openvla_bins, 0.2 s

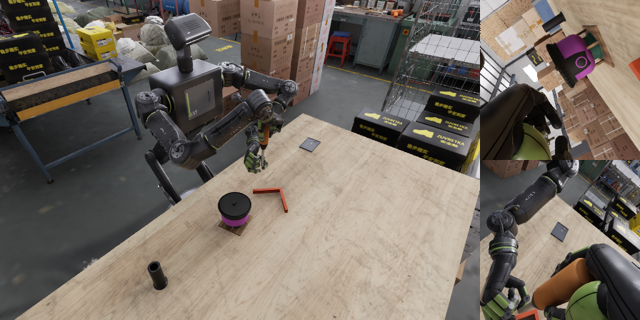R 97 -91 1006, -5 74 67, 59 -52 62, 27, tips 15 27 124, 25 71 125, 7 66 125, -10 43 56, -22 42 51. L 97 44 1110, 61 61 -51, 79 -38 48, 2, tips 17 -34 106, 18 -59 108, 6 -43 74, -10 -40 66, -22 -40 59. Base. Camera 884, -1 -77 -64

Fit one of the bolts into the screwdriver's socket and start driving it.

129 129 129 128 128 128 32 128 128 128 128 128 128 128 128 128 128 128 128 128 128 128 128 128 128 128 128 128 5 128 128 128 128 128 128 128 128 128 128 128 128 128 128 128 128 128 128
